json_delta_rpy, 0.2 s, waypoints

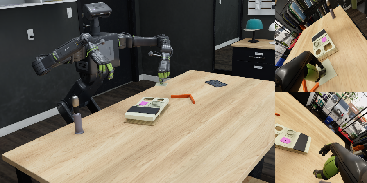R 431 -338 262, 0 -1 -100, 100 0 0, 56, tips 15 11 124, 24 82 126, 6 82 126, -9 40 66, -21 39 59. L 481 113 111, 0 -2 -100, -43 90 -2, 0, tips 16 -37 124, 16 -55 125, 6 -45 63, -10 -43 56, -22 -42 51. Base. Camera 1649 -1499 731, -61 72 -32, 77 63 -6

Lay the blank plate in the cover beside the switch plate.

{"right": {"position": {"x": 0.0, "y": 0.2, "z": 1.5}, "rotation": {"roll": 0.1, "pitch": -0.1, "yaw": 0.0}, "grip": 0.59, "thumb": {"thumb_x": 0.0, "thumb_y": 0.3, "thumb_z": 0.0}, "index": {"index_x": 0.0, "index_y": 0.2, "index_z": 0.0}, "middle": {"middle_x": 0.0, "middle_y": 0.1, "middle_z": 0.0}, "ring": {"ring_x": 0.0, "ring_y": 0.1, "ring_z": -0.9}, "little": {"little_x": -0.7, "little_y": 0.0, "little_z": 0.1}}, "left": {"position": {"x": 6.3, "y": -87.8, "z": 7.1}, "rotation": {"roll": -0.2, "pitch": -0.3, "yaw": -0.3}, "thumb": {"thumb_x": 1.2, "thumb_y": -10.9, "thumb_z": -3.3}, "index": {"index_x": 1.8, "index_y": 11.1, "index_z": -4.3}, "middle": {"middle_x": 0.0, "middle_y": 0.0, "middle_z": -0.2}, "ring": {"ring_x": -0.1, "ring_y": -0.3, "ring_z": -0.1}, "little": {"little_x": 0.4, "little_y": 0.0, "little_z": -0.1}}, "base": {"forward": -0.2, "left": 0.1, "turn_left": 0.0}}
